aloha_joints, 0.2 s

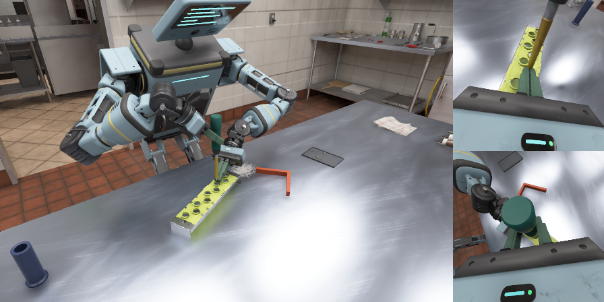R joints 90 42 -41 110 90 -79 -18, 526 -120 221, 19 69 -70, 96 -27 1, 29. L joints 99 22 -94 104 23 -31 -128, 519 -113 64, 44 -77 -46, -87 -50 0, 1. Torso joints 352. Base. Camera 1145 -542 601, -70 52 -49, 60 80 0
[1.736, 0.379, -1.640, 1.822, 0.393, -0.546, -2.230, 0.01, 1.573, 0.737, -0.714, 1.927, 1.577, -1.370, -0.307, 0.26, 0.352, 0.000, 0.000, 0.000]

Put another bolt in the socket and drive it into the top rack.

[1.737, 0.377, -1.645, 1.817, 0.398, -0.547, -2.230, 0.00, 1.589, 0.704, -0.710, 1.835, 1.678, -1.435, -0.491, 0.00, 0.352, 0.000, 0.000, 0.000]
